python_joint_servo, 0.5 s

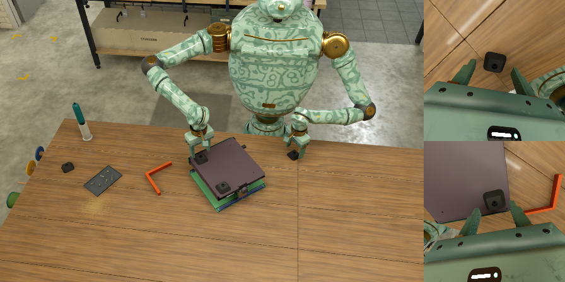R joints 91 56 -104 111 -126 89 -9, 433 -269 149, 0 0 -100, 65 -76 0, 62. L joints 29 37 -66 126 79 -123 66, 277 135 43, 0 -1 -100, -76 -65 0, 76. Torso joints 348. Base. Camera 1497 -13 1385, -67 -13 -73, -16 99 -3
right.servo_j([1.580, 0.972, -1.809, 1.935, -2.201, 1.548, -0.165])
right.gripper.move(0.062)
left.servo_j([0.512, 0.642, -1.148, 2.202, 1.375, -2.144, 1.149])
left.gripper.move(0.076)
torso.move(0.348)
base.move(0.000, 0.000, 0.000)

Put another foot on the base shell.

left.servo_j([0.498, 0.644, -1.147, 2.192, 1.348, -2.118, 1.120])
left.gripper.move(0.071)
